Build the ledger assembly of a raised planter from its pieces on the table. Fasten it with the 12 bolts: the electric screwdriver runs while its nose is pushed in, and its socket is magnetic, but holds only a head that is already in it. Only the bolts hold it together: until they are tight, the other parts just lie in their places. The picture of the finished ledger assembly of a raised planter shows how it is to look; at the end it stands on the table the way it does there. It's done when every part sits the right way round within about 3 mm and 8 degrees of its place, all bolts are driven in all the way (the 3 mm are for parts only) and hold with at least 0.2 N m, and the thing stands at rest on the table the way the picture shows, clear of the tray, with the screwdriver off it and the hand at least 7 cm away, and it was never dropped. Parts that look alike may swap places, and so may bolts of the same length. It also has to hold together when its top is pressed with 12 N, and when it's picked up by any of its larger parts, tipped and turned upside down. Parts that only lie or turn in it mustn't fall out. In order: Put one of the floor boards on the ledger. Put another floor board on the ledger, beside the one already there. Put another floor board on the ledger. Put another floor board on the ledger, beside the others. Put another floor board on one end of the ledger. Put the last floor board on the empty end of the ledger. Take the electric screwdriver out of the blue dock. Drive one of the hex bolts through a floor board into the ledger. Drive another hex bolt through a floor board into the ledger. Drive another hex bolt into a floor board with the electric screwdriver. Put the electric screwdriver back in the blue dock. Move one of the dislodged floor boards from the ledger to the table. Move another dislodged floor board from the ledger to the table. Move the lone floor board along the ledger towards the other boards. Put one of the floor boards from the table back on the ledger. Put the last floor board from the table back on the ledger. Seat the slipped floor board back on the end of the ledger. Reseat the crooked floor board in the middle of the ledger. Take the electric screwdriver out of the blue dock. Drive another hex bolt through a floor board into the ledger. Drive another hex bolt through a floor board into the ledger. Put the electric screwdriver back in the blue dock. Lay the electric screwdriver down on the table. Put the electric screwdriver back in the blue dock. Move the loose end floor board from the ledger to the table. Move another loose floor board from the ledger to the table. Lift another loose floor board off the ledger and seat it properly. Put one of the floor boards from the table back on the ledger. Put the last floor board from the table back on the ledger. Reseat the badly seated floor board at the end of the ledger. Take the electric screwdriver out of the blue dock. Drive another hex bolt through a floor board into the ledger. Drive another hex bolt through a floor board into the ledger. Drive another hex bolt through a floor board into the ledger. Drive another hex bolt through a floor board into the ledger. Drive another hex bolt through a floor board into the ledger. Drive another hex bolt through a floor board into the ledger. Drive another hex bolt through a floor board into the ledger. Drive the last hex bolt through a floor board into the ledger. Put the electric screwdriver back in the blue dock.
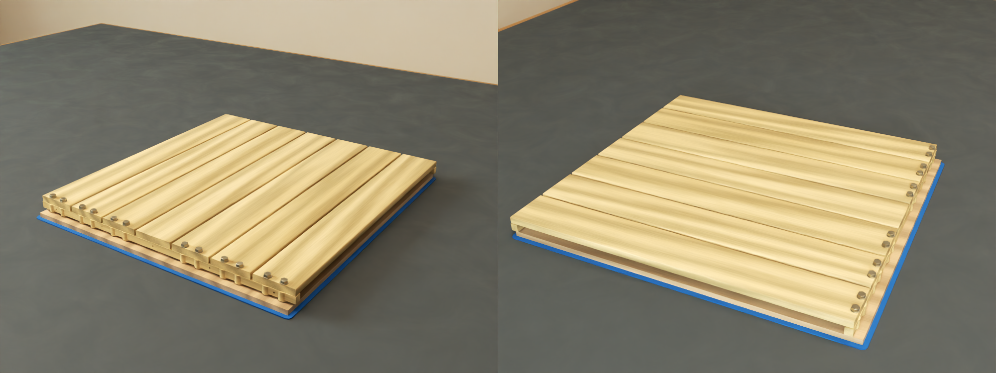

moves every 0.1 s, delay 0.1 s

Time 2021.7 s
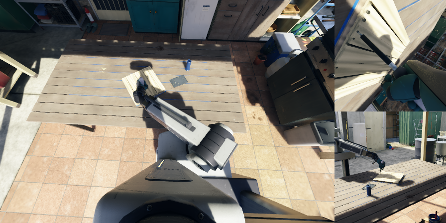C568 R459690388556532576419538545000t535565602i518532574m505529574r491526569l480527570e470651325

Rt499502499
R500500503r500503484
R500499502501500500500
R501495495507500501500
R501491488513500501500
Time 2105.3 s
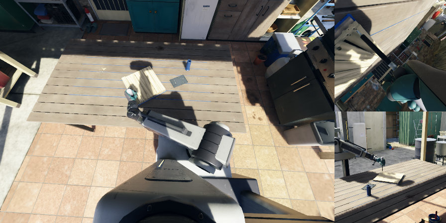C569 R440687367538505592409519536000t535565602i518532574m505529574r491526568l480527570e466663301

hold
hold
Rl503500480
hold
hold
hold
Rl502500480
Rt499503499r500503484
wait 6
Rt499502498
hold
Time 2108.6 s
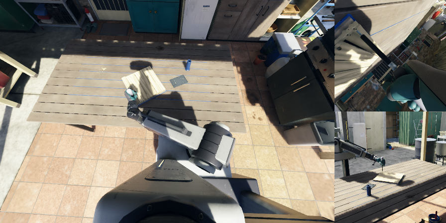C569 R440687367538505592409519536000t535565601i518532574m505529574r491526568l480527570e466663301

hold
hold
hold
Rl502500480
hold
hold
Rr500503484
hold
hold
hold
Rl503500480
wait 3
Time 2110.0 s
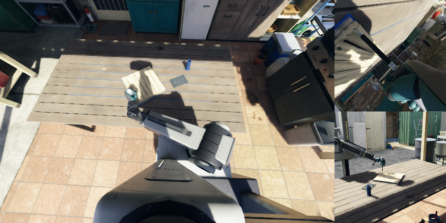C569 R440687367538505592409519536000t535565601i518532574m505529574r492526568l481527570e466663301

Rl502500480
hold
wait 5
Rr499503484
hold
hold
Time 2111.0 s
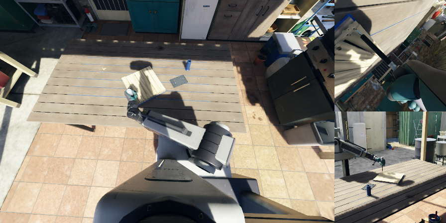C569 R440687367538505592409519536000t535565601i518532574m505529574r492526568l480527570e466663301

hold
hold
Rl502500481
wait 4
Rt499502500
hold
hold
hold
Rt498502498
hold
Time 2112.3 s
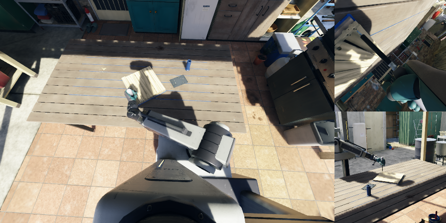C569 R440687367538505592409519536000t535565602i518532574m505529574r492526568l480527570e466663301

hold
Rt499502499
hold
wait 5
Rt499503498
hold
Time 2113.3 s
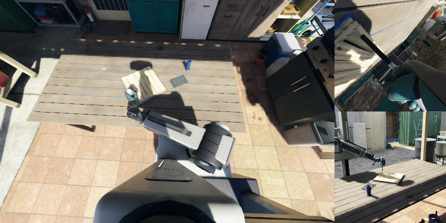C569 R440687367538505592409519536000t535565602i518532574m505529574r492526568l480527570e466663301

R502498502
R505493506497502500500r500503484
R510489511494504499500
R519489518491505499500
R527491524488506499500t499502499
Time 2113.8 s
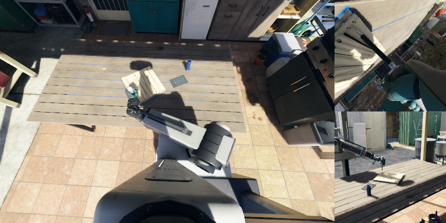C569 R445684372542511590411523539000t535566601i518532574m505529574r492526568l480527570e467657305

R532497528486507498500
R532503529487508498500
R530508525488508499500
R524510517489506499500
R517511512492504499500
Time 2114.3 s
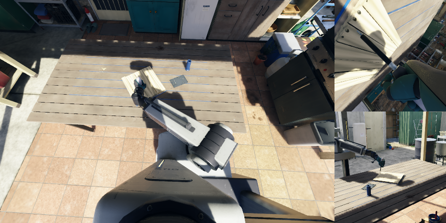C568 R458684387554528580417535543000t535565602i518532574m505529574r492526568l480527570e472648322

R510511509494503500500
R505507505
R502501502499501500500
Rl502500480
hold
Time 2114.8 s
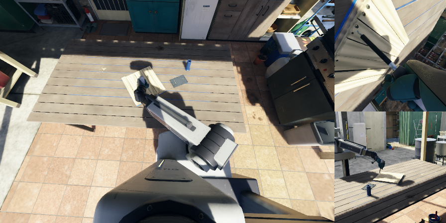C568 R460687389556532576419538544000t535565602i518532574m505529574r492526568l480527570e472649325

hold
Rr499503484
hold
hold
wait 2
R502501501
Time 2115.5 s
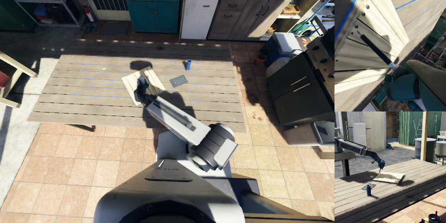C568 R460687389556532576419538544000t535565602i518532574m505529574r492526568l480527570e472649325

R504502501t498502500
R505503501
R504503501499500501500
hold
R501500502t499502498
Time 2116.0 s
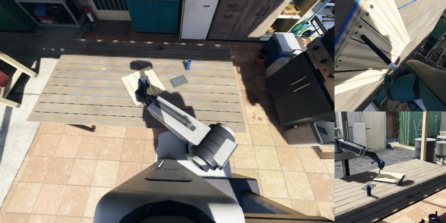C568 R462689389556532576419538544000t535565603i518532575m505529574r492526568l480527570e473650325

R501500502
hold
R501500500
R501501500t499502499
R501501501
R501501502
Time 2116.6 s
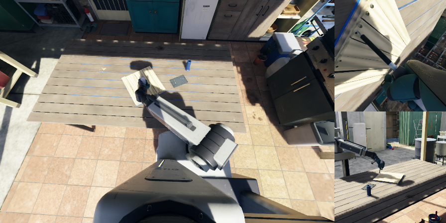C568 R462689389556532576419538544000t535565602i518532574m505529574r492526568l480527570e473650325

R501501502
R500501501
hold
R500500501
R500501502
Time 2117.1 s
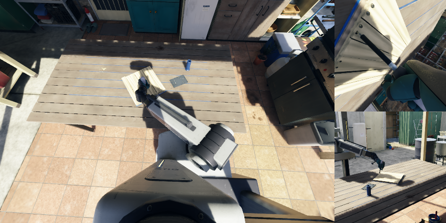C568 R462690390556532576419538544000t535565602i518532574m505529574r491526568l480527570e473650326

hold
R501500501
Rr500503484
hold
hold
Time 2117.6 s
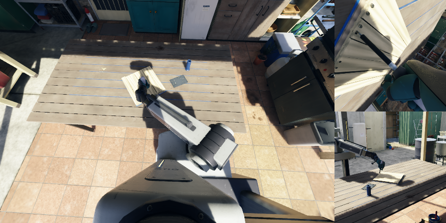C568 R461690390556533576418538544000t535565602i518532574m505529574r492526568l480527570e473650326

hold
hold
hold
Rl503500480
R500499501
R500498501
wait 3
Rl502500480
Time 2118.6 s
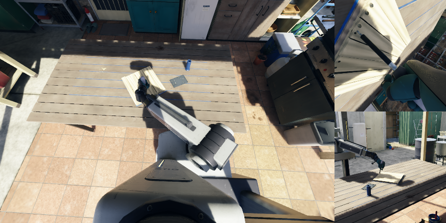C568 R461690390556532576419538544000t535565602i518532574m505529574r492526568l481527570e473650326

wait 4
R502500500
R504499500
R505499500
R503500500
R501501501
